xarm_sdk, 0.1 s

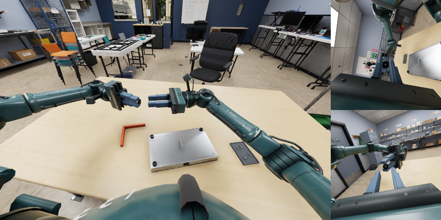R 439 126 270, -27 96 0, 96 27 0, 30. L 423 182 272, -27 -96 1, 0 -1 -100, 18. Base. Head 10 41. Camera 112 14 521, 74 13 -66, 17 -98 0
right.set_servo_cartesian([438.9, 126.3, 269.7, -42.0, -89.8, -32.6])
right.set_gripper_position(229)
left.set_servo_cartesian([422.8, 182.0, 271.7, -89.6, 0.1, 164.6])
left.set_gripper_position(137)
base.move(0.0, 0.0, 0.0)
head.move(10.0, 40.9)

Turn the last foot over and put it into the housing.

right.set_servo_cartesian([438.4, 126.1, 269.3, -56.7, -89.9, -17.9])
right.set_gripper_position(241)
left.set_servo_cartesian([424.4, 173.6, 270.4, -89.6, -0.1, 164.9])
left.set_gripper_position(110)
head.move(9.8, 40.9)
